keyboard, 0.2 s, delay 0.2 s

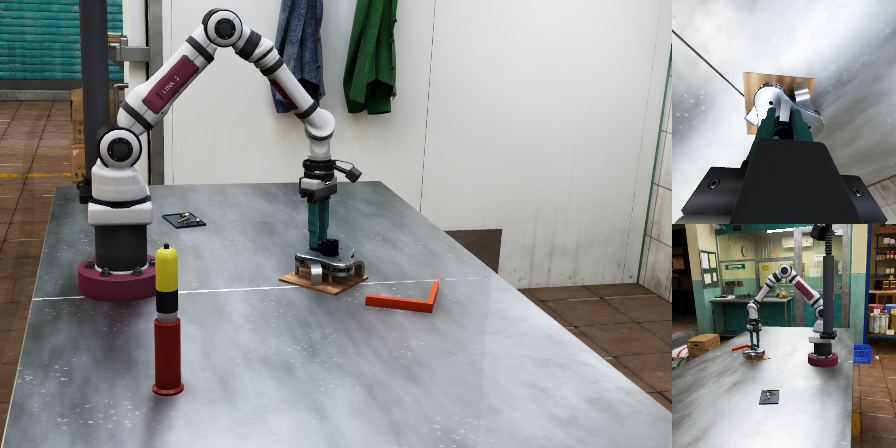R -14 551 1772, 2 100 -2, 54 0 84, 24. Camera 1391, 1 28 96, 100 -4 0

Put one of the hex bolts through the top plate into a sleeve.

> a26 r13 w28 q5 j1
